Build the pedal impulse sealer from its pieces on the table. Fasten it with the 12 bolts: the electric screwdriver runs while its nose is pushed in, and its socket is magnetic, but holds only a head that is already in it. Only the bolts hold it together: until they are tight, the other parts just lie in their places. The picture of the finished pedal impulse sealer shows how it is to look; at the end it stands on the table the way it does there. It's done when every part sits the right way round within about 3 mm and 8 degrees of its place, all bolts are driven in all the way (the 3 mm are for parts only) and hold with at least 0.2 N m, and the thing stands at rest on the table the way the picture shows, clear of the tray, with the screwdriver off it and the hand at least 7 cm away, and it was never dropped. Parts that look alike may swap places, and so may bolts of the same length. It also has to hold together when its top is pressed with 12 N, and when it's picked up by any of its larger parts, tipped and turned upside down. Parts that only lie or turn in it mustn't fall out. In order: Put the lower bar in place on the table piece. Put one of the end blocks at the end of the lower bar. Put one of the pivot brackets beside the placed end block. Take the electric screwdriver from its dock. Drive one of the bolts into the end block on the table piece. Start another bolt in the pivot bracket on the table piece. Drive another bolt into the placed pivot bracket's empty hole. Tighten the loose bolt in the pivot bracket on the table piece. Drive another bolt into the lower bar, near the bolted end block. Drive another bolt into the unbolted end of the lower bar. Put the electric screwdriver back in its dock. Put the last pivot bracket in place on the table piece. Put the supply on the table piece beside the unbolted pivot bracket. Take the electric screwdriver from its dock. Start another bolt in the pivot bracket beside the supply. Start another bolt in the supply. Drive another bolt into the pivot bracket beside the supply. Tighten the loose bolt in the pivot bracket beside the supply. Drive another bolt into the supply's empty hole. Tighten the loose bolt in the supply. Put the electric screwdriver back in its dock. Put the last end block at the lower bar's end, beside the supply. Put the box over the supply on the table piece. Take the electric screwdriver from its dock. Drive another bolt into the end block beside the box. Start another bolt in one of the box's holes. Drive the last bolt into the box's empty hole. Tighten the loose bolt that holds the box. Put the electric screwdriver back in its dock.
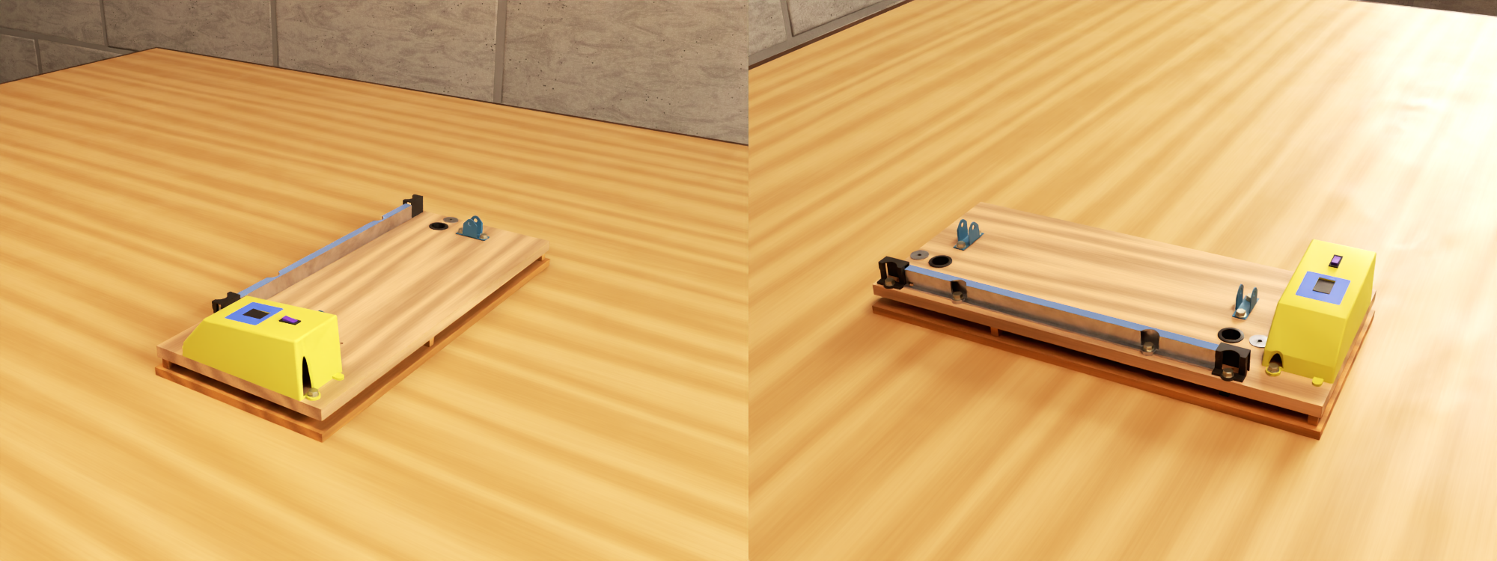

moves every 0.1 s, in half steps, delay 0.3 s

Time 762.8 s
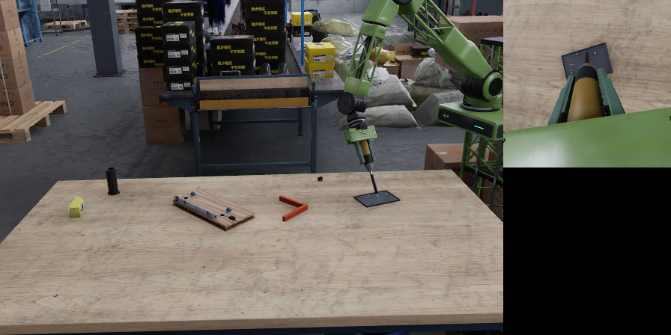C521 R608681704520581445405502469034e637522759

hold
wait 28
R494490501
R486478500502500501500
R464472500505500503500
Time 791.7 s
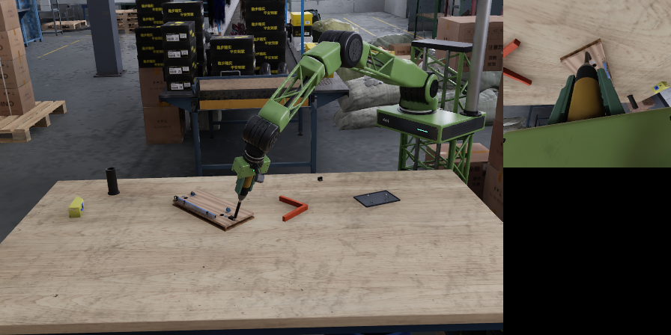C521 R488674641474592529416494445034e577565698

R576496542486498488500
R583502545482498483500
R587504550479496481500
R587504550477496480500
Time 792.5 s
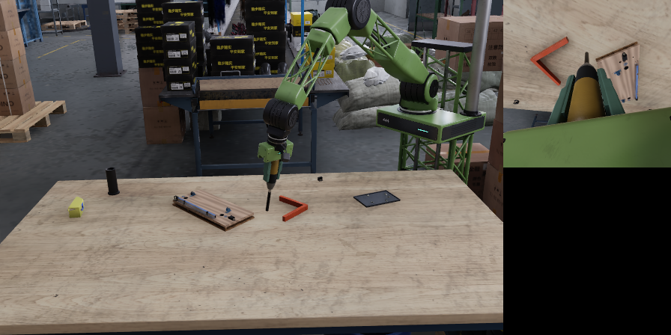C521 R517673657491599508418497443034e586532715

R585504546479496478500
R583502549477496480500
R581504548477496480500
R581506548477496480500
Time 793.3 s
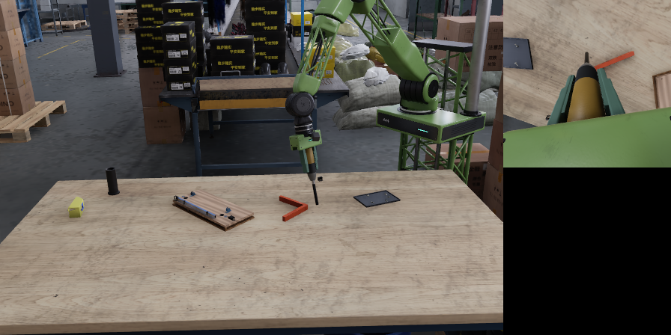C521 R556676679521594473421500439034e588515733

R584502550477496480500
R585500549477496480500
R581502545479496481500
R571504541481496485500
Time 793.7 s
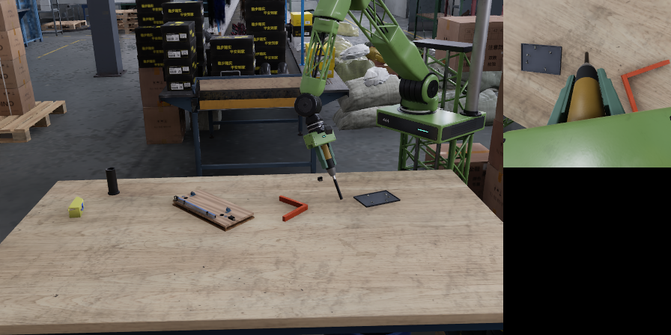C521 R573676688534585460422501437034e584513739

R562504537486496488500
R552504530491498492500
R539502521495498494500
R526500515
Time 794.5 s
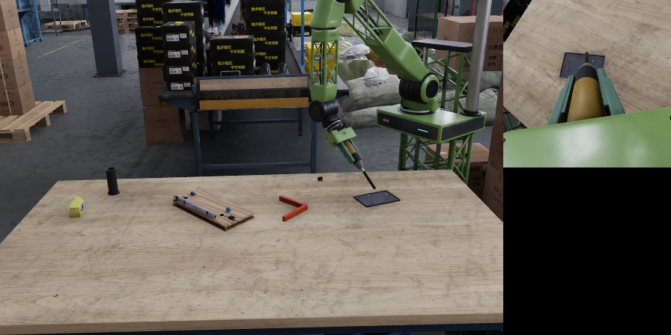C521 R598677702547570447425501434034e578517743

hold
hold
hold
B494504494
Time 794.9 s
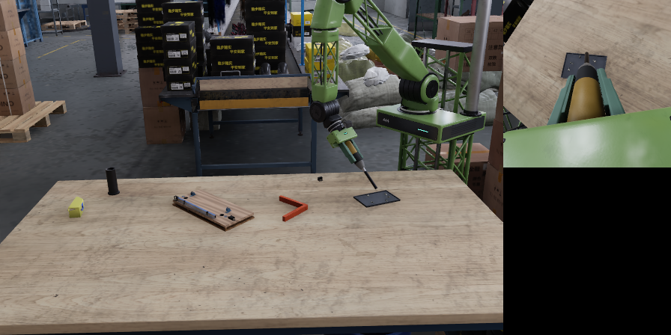C521 R599678702548570447425502434034e578517742

R499498502 B482512482
B470521470
R502496501 B460527461
B454528457
B453526456
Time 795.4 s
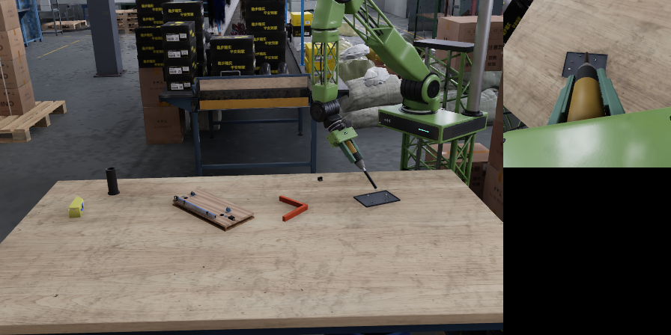C521 R600678706546570445422502437034e582517749

B457522461
B467516469
B480509481
B493503493
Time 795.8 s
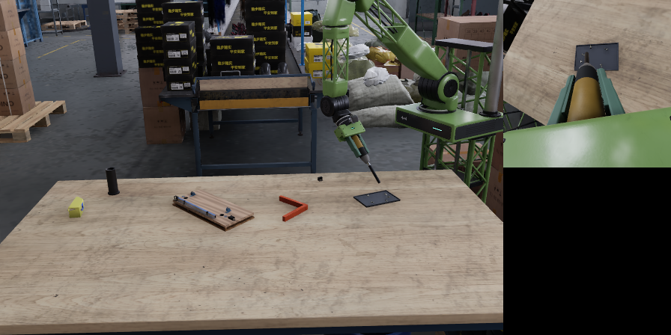C521 R610677722537570439414501449034e597517765

hold
hold
hold
hold
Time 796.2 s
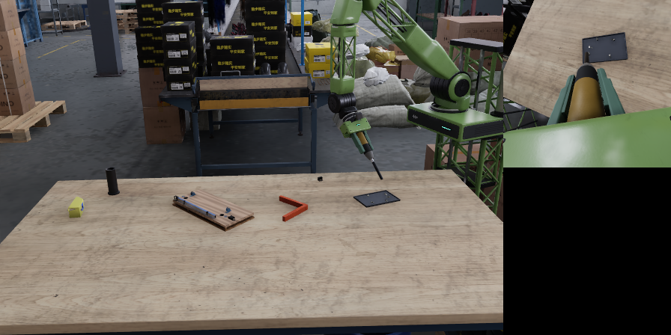C521 R613678726535570438412501452034e601517770

hold
hold
hold
hold
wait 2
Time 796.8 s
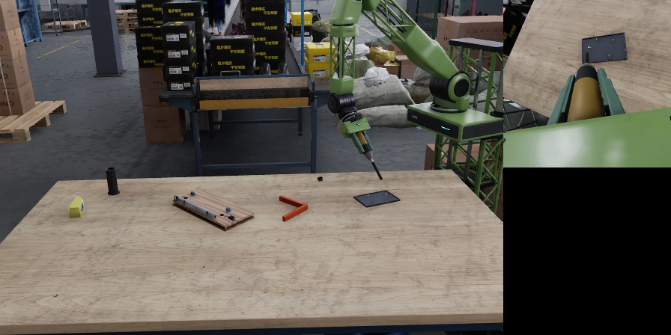C521 R612678726535570438412502452034e601517770

R500500500
R499508502
R499520502
R498528499
R499532497
R500526500
R500518500
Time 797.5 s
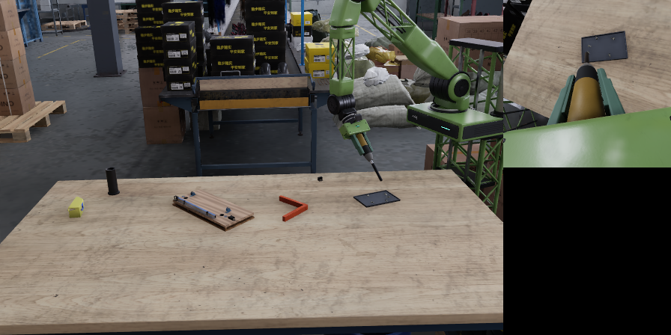C521 R612681726535570438412501452034e598521768

R500508500
hold
hold
hold
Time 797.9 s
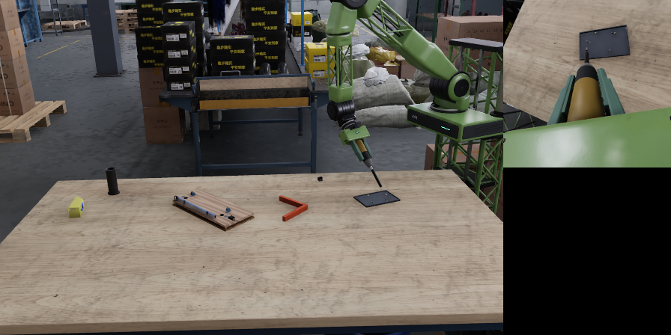C521 R612686726535570438412502452034e594525767

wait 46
R502500497
R505502493
R505504489
R505504486500498500500
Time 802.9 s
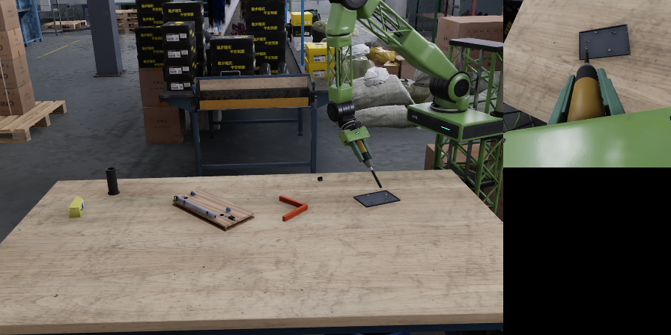C521 R612686725535570438412501452034e594525767

R505504486
R506504487500498500500
R505504489
R504506491
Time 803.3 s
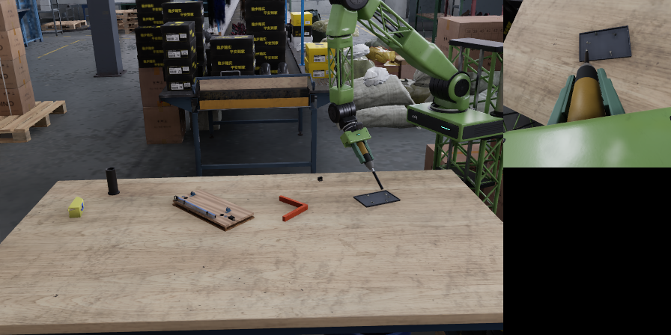C521 R613687722536570438413502451034e595526764

R503506495
R502506497
R502504497
R502504497
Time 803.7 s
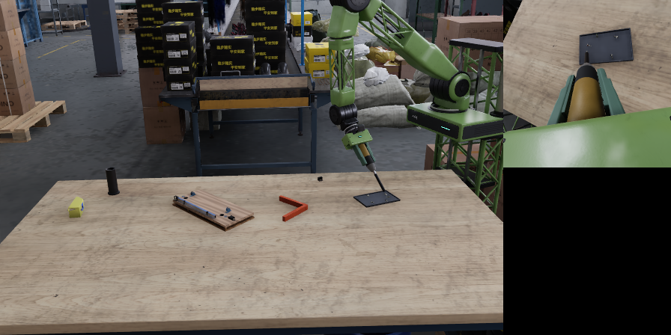C521 R614689720536570439413502450034e595528761

R502504497
R502504497
R502502497
R501504498
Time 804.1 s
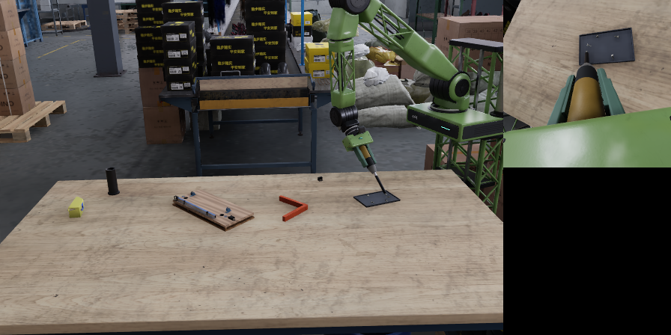C521 R615690720536570439413502451034e594529760

hold
hold
hold
hold
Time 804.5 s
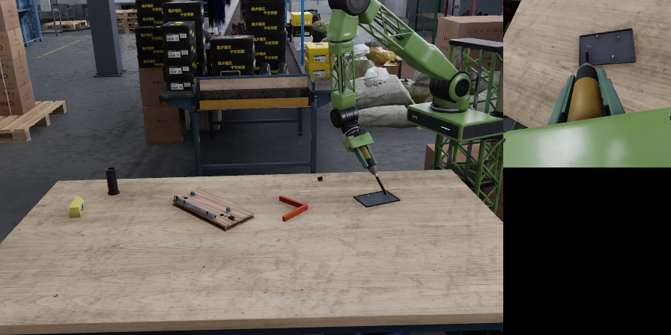C521 R615691719537569438413501451034e594530759

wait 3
R504502501503506502500
R509502501503512502500
R512502503503518502500
R515502503503520499500
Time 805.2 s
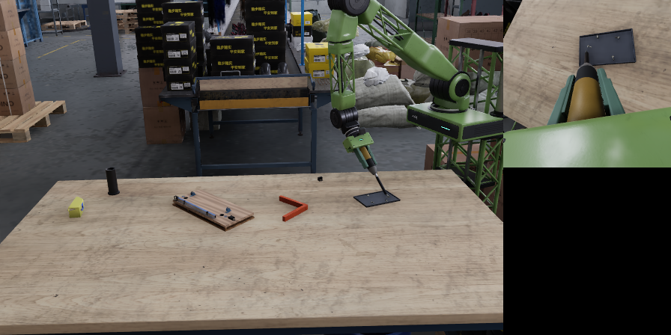C521 R616691719535569437412501452034e594530759

R514502497503512499500
R511502491
R511502488
R511502488
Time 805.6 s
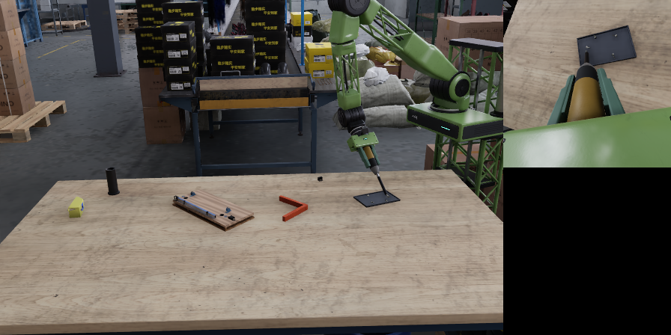C521 R618691719528569433407501463034e594531758

R509502487
R508502488
R508502488
R511502488
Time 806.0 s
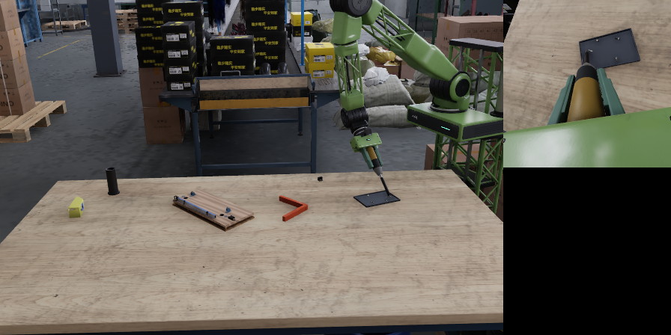C521 R621691716528569433407502463034e595531755

R511502488
R508502488
R509502487
R511502488
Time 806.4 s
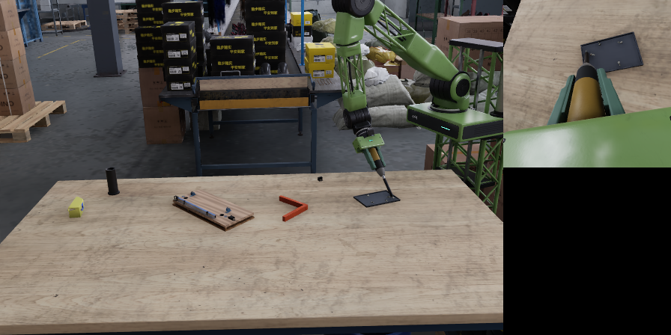C521 R623691714528569433407502463034e597531752

R507502493
hold
hold
R500502500
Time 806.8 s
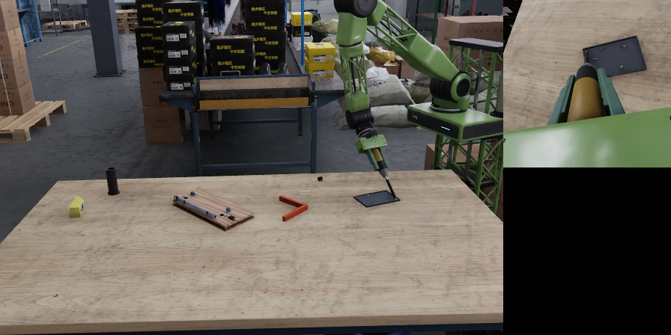C521 R625691711528569433407502463034e598531749

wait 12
R503502499503502502500
R506502499505508496500
R506504499511522481500
R502504501514532469500
R500504500516536465500
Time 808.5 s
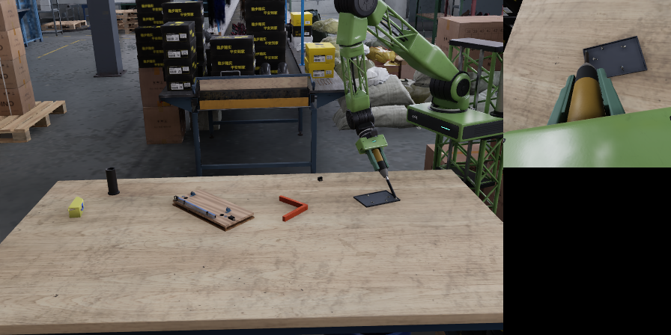C521 R625691711527569433406503466034e599531748

R500502500516532470500
R502502501511518483500
R499502502504498505500
R499504502495472528500
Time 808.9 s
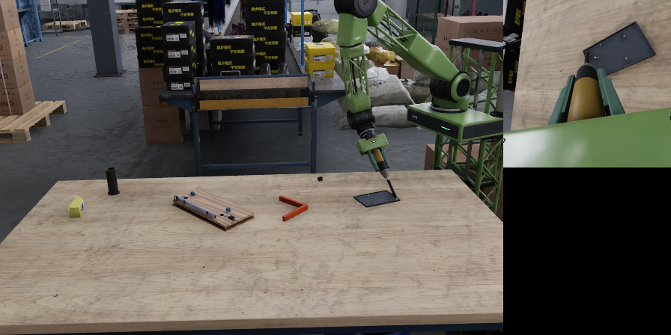C521 R626691711527568432405529491034e598531748

R498504499488454545500
R498504499486450549500
R498502499485450550500
R499502502487448551500
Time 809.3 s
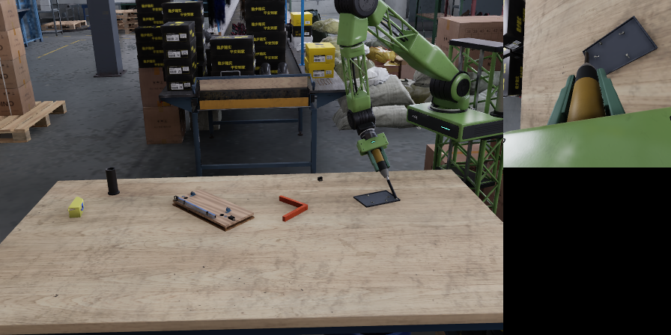C521 R625691711527568432404517478034e598531748

R500502500490456544500
R500504500496476524500
R500504500504502501500
R499504502514528476500
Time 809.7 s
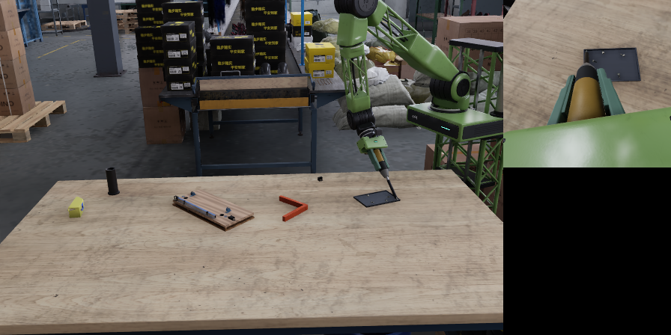C521 R625691711527569433420478445034e599531748

R499504502521544459500
R502504501523550453500
R502504501522546457500
R502502501517534468500
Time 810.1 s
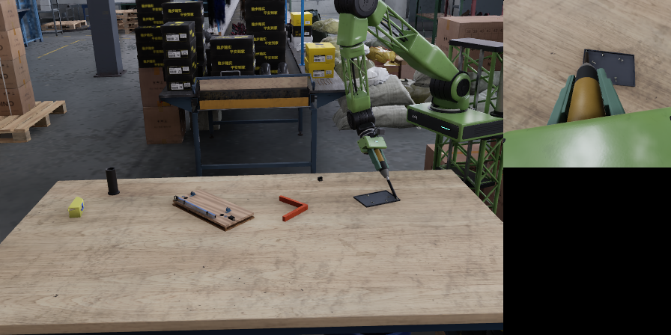C521 R625691711527569433411491454034e598531748

R502504501508514488500
R499506502494486515500
R499508502486466531500
R499508502484460538500
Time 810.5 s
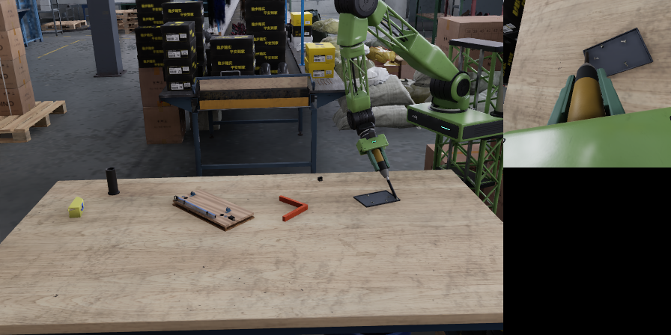C521 R625691711527568432404515477034e598532748

R499508502488474525500
R499510504496504495500
R499512504504526469500
R499512504507532458500
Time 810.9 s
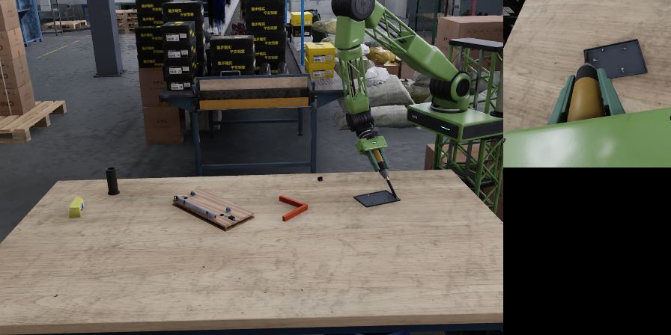C521 R625692711528565430411490455034e595535750

R498512506503522468500
R497512505492498502500
R498512503482480526500
R496510502481476531500
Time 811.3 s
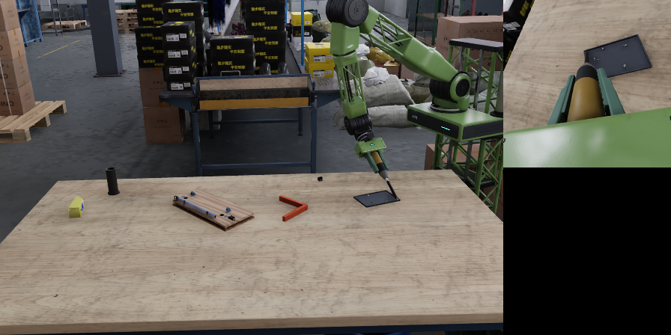C521 R625694713530559425405512471034e588542753

R497512501485484519500
R497512501492502494500
R499510502499512480500
R500506500502508487500
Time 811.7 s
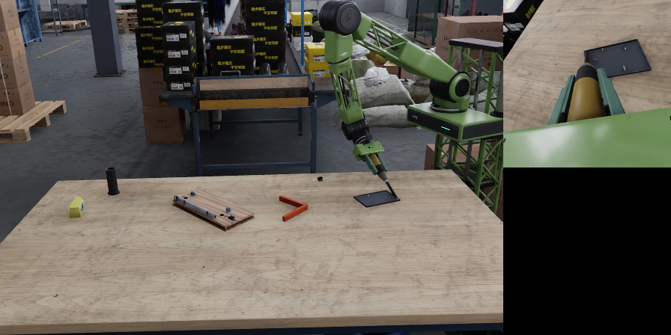C521 R624696713532552421409494459034e583549755

R501502498
hold
R501498498
hold
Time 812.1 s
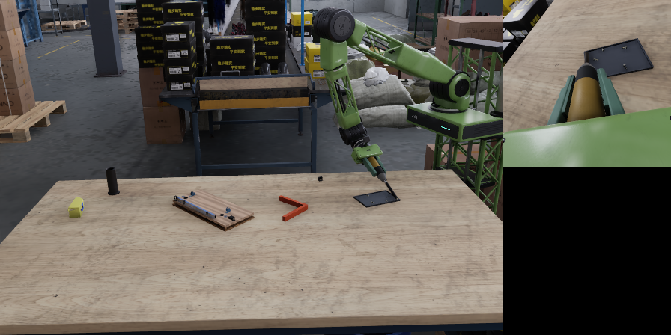C521 R624697714533547418407501463034e580554756

R500498500
R498496503500500500500
R499492504502500501500
R499486504508500503500
